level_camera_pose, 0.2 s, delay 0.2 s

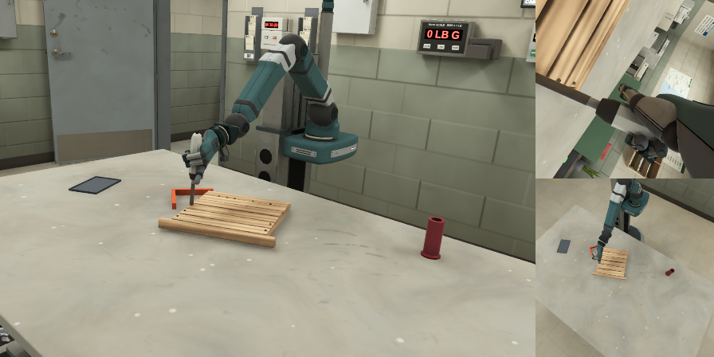R -229 344 1215, -91 30 -27, 29 3 -96, 0, tips 65 96 79, 21 32 68, 4 33 59. Base. Camera 501, 2 29 96, 100 -6 0
R443586554409530473529503404000t500500500i500500500m500500500 B500500500

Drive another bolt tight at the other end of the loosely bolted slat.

R448587545409525467539529413000t499500501i501502495m501505495
